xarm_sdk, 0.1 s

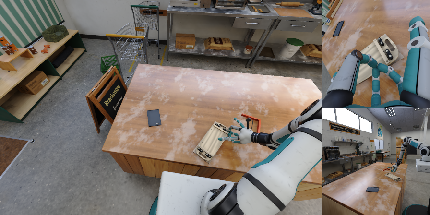R 530 -177 66, 46 64 -61, -36 -50 -79, 4, tips 0 -9 131, 103 -33 137, 7 8 132, -7 9 132, -104 -34 136. Base. Camera 16 196 900, 61 9 -78, 15 -99 0
arm.set_servo_cartesian([530.2, -176.9, 65.9, -127.7, -0.1, -35.6])
arm.set_gripper_position(24)
arm.move_thumb(0.0, -9.2, 131.3)
arm.move_index(103.2, -33.4, 136.9)
arm.move_middle(6.7, 7.8, 132.0)
arm.move_ring(-7.2, 8.5, 132.0)
arm.move_little(-103.9, -33.8, 136.5)
base.move(0.0, 0.0, 0.0)

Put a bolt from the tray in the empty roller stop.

arm.set_servo_cartesian([551.2, -175.4, 58.7, -127.8, -0.1, -35.6])
arm.set_gripper_position(17)
arm.move_thumb(0.0, -8.9, 131.2)
arm.move_index(104.0, -34.0, 136.5)
arm.move_middle(5.6, 7.7, 131.8)
arm.move_ring(-5.4, 8.2, 130.9)
arm.move_little(-103.4, -33.8, 137.0)
base.move(0.0, 0.1, 0.0)
